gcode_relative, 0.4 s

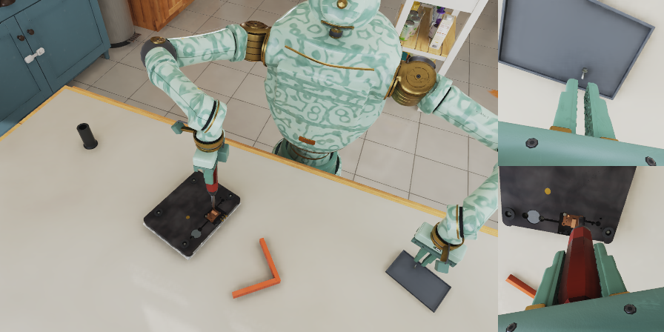R 539 -177 957, 0 0 -100, -98 -18 0, 30. L 457 419 799, -1 0 -100, -28 -96 0, 9. Base. Camera 1017 98 1671, -59 -21 -78, -39 92 4

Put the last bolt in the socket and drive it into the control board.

T1 G91 G1 X-0.6 Y0.3 Z-6.0 A0.0 B0.0 C0.0 S19.6
T2 G91 G1 X0.0 Y0.0 Z0.0 A0.0 B0.0 C0.0 S9.7
